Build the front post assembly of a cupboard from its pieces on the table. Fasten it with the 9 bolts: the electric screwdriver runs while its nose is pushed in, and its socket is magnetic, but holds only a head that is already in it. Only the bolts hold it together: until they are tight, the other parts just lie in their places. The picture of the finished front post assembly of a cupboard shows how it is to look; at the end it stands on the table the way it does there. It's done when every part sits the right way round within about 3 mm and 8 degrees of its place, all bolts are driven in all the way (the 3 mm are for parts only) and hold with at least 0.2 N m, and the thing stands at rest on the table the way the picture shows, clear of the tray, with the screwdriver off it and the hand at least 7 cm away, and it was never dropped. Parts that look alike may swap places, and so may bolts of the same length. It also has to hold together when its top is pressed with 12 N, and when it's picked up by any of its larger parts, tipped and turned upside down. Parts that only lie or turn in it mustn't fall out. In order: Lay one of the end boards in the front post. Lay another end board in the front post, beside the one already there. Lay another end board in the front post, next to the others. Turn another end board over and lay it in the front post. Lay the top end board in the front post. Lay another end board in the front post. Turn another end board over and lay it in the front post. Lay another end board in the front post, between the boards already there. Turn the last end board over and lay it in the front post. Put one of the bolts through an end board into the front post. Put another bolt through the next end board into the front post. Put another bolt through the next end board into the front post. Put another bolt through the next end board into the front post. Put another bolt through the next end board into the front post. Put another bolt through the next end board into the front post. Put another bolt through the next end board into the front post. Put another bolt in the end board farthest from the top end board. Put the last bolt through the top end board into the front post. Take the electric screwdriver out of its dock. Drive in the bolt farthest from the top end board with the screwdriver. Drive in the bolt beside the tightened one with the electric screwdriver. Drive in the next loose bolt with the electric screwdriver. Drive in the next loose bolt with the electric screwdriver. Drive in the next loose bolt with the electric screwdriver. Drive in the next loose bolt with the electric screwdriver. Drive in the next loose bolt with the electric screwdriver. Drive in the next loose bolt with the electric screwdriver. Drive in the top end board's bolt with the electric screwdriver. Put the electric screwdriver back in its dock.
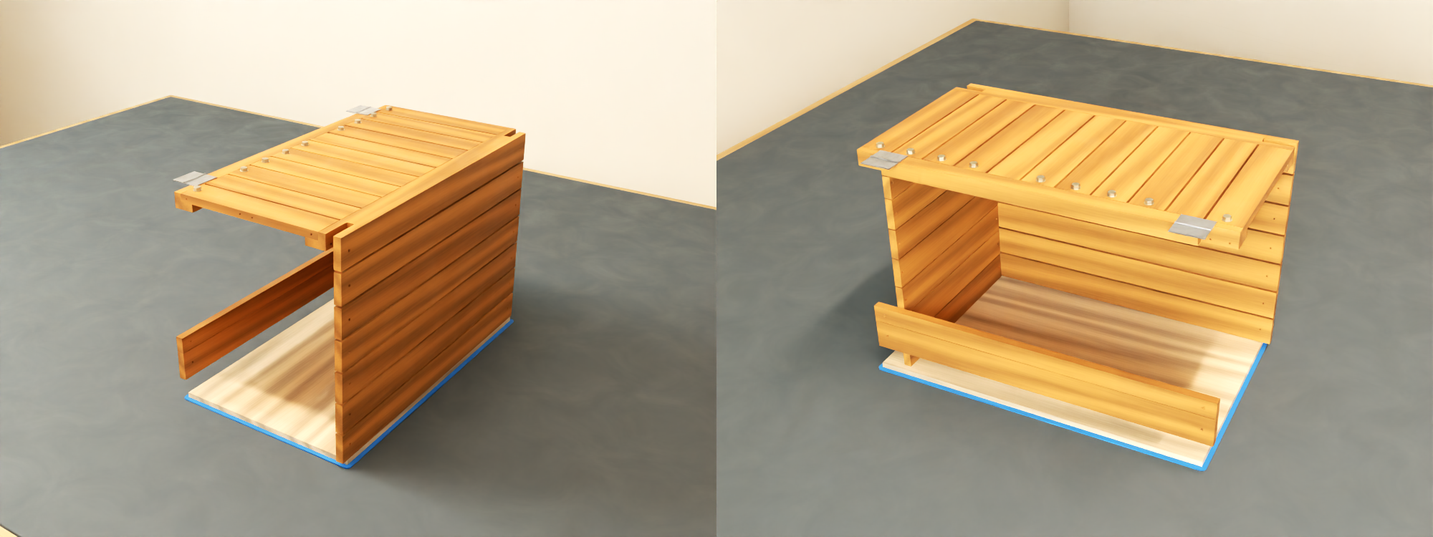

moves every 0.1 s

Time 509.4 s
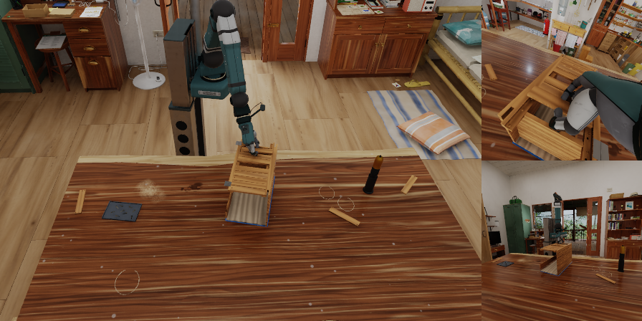C544 R519769544540591494484500401012t518527607i518564608m507545563e483651625

hold
R500500500
hold
Rt500504498i501492497
hold
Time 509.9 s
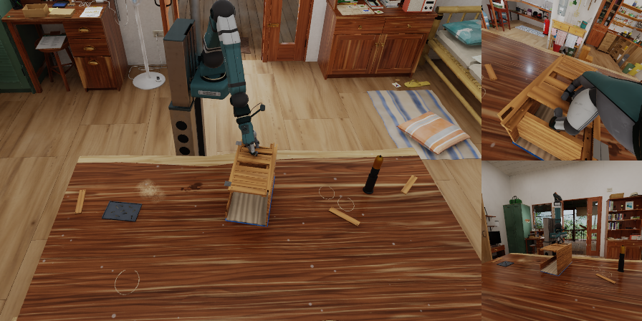C544 R519770544540591494484500401012t518528607i518564608m507545563e483651625

hold
hold
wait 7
Rt499505497
hold
hold
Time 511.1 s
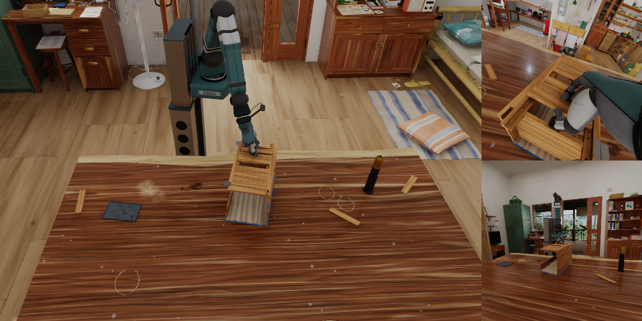C544 R519770544540591494484500401012t518528607i518564608m507545563e483651625

hold
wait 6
R499500500500499501500
R499500500500498502500
R499500500500498502500
hold
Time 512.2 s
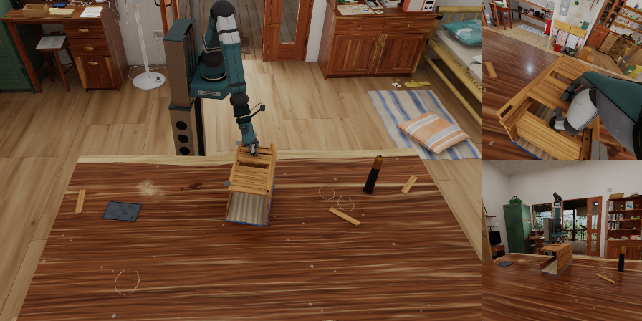C544 R519770544538592494486500401012t518528607i518564608m507545563e483651625

hold
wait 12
Rt498504497
hold
Ri502492497
Rt500505498i501491497
